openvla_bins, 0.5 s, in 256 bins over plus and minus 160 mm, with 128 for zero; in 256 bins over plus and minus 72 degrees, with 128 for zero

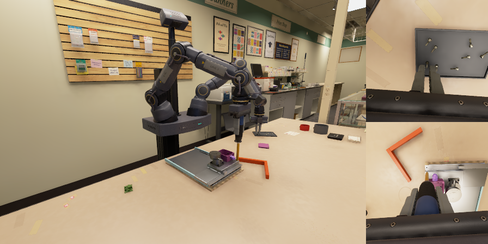R 248 39 724, 3 97 24, -73 19 -66, 32. L 549 74 1202, 2 98 21, 97 3 -26, 8. Base. Camera 1163, -4 -97 -24

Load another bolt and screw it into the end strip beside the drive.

128 128 128 128 128 128 51 136 121 146 129 168 138 21 128 128 128
